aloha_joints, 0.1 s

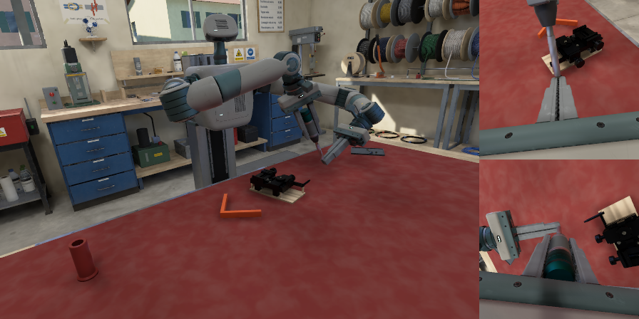R joints 90 26 -75 99 -85 80 -80, 612 16 218, 6 41 -91, -42 -81 -40, 34. L joints 71 42 -76 88 -54 62 -69, 623 79 102, -15 -81 -56, -98 18 0, 3. Torso joints 606. Base. Camera 1245 -705 481, -79 51 -35, 57 82 -7
[1.239, 0.731, -1.333, 1.538, -0.935, 1.082, -1.204, 0.02, 1.576, 0.447, -1.317, 1.735, -1.475, 1.392, -1.396, 0.26, 0.606, 0.000, 0.000, 0.000]

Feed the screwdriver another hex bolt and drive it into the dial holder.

[1.237, 0.732, -1.330, 1.539, -0.930, 1.083, -1.208, 0.00, 1.583, 0.447, -1.334, 1.744, -1.482, 1.377, -0.890, 0.00, 0.606, 0.000, 0.000, 0.000]
